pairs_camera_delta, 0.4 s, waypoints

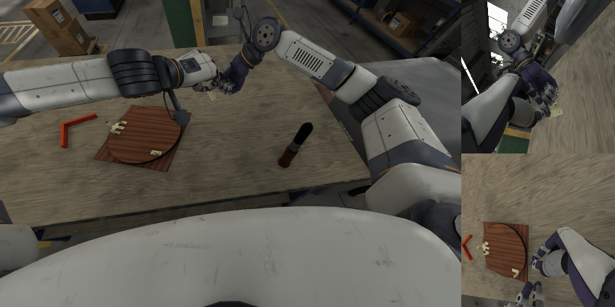R -66 -218 518, -83 55 11, 6 -9 99, 0, tips 15 40 125, 17 51 125, 6 45 64, -10 42 57, -21 42 52. L -64 -205 465, 6 -9 99, -83 55 10, 3, tips 15 -33 124, 16 -61 126, 7 -43 74, -10 -40 66, -21 -39 60. Base. Camera 531, 0 -50 -87

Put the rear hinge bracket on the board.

R: rotation rx=+0.1 ry=-0.1 rz=+0.0 grip=+1 thumb thumb_x=+3 thumb_y=+12 thumb_z=-4 index index_x=+1 index_y=-7 index_z=-2 middle middle_x=+0 middle_y=+0 middle_z=+0 ring ring_x=-1 ring_y=+0 ring_z=+0 little little_x=+1 little_y=-1 little_z=+0 | L: position x=+14 y=+17 z=+24 rotation rx=+5.9 ry=-7.8 rz=+3.1 grip=+1 thumb thumb_x=+0 thumb_y=+0 thumb_z=+0 index index_x=+0 index_y=+0 index_z=+0 middle middle_x=+0 middle_y=+0 middle_z=+0 ring ring_x=+0 ring_y=+0 ring_z=+0 little little_x=+0 little_y=+0 little_z=+0 | base forward=+0 left=+0 turn_left=+0.0
